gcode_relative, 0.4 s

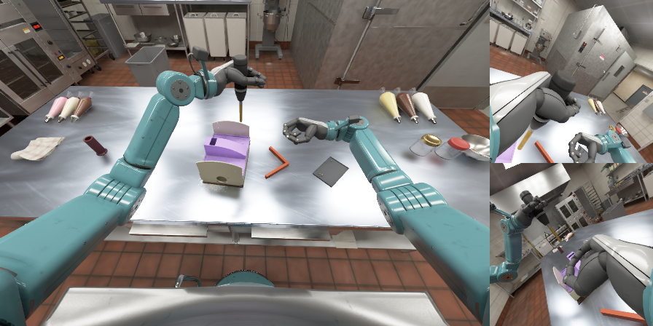R 532 -130 233, -57 80 -20, 81 58 4, 0, tips 18 41 106, 19 53 107, 6 45 65. L 590 -38 395, -2 -97 -24, -100 2 -3, 0, tips 15 -43 122, 21 -47 124, 5 -41 122. Base. Head 1 52. Camera 140 1 607, 62 1 -79, 1 -100 0

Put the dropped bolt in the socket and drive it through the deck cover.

T1 G91 G1 X4.0 Y13.5 Z-16.8 A14.1 B10.7 C-4.1 S0.4
T2 G91 G1 X-41.9 Y-70.7 Z24.3 A-0.2 B-0.1 C-13.4 S0.0
